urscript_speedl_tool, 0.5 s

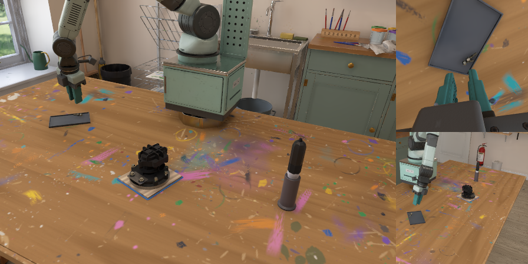R -448 449 1095, -7 96 26, -82 -20 54, 21. Camera 545, 2 47 88, 100 -3 0

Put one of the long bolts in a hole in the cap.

speedl(in_tool([-0.008, -0.017, 0.016, -0.37, -0.05, -0.58]), a=5)
rq_move(199)
